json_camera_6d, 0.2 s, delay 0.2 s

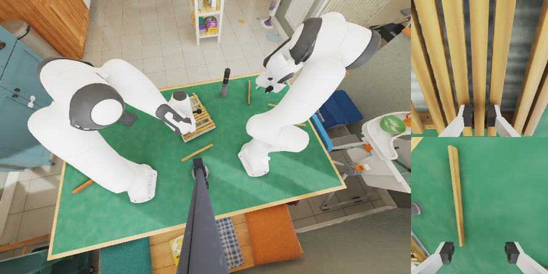R 420 -349 1010, -39 29 87, 92 24 33, 70. L -122 -100 927, 1 36 93, 47 82 -32, 19. Camera 887, 0 -36 -93
{"right": {"position": [0.420, -0.349, 1.010], "rotation": [0.110, -0.927, 0.358, 0.915, 0.235, 0.327], "gripper": 0.070}, "left": {"position": [-0.122, -0.100, 0.927], "rotation": [0.885, -0.437, 0.161, 0.465, 0.824, -0.324], "gripper": 0.019}}

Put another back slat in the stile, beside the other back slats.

{"right": {"position": [0.420, -0.350, 1.010], "rotation": [0.110, -0.927, 0.358, 0.915, 0.235, 0.327], "gripper": 0.070}, "left": {"position": [-0.125, -0.108, 0.901], "rotation": [0.885, -0.437, 0.160, 0.465, 0.824, -0.323], "gripper": 0.032}}
